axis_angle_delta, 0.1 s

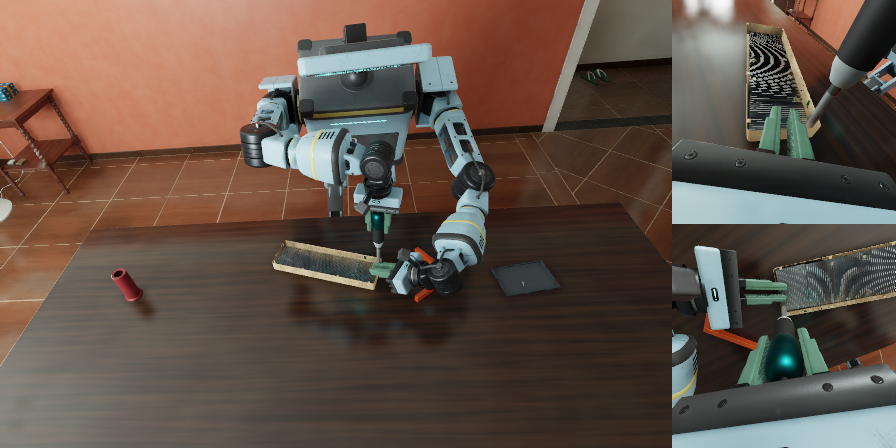R 523 33 175, 0 0 -100, -27 -96 0, 34. L 560 24 46, -50 -76 -41, -84 55 0, 9. Base. Camera 1240 -22 887, -72 -5 -69, 0 100 -8

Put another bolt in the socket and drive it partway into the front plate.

right position: 0.0 0.0 0.0; gripper: 2.0
left position: 0.0 0.0 0.0; gripper: 1.0
